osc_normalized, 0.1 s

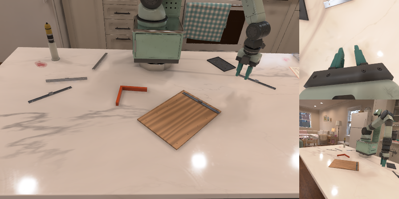R 251 411 87, -1 1 -100, 69 73 0, 34. Camera 1155 -93 649, -78 5 -62, 3 100 4

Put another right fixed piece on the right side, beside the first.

[-0.077, 0.127, -0.025, 0.001, -0.014, 0.007, 0.28]
